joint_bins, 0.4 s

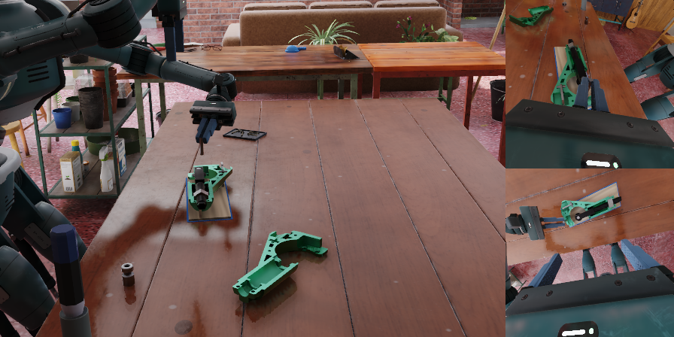R joints 104 6 -73 82 -78 110 -99, 415 31 347, 0 0 -100, 0 -100 0, 110. L joints 56 50 -70 81 137 -72 88, 452 141 110, -22 -88 -42, -97 24 0, 8. Torso joints 354. Base. Camera 654 -1425 591, -5 94 -34, 100 4 -2

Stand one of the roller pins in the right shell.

128 128 128 128 128 128 128 255 122 120 127 115 125 128 118 0 128 128 128 128
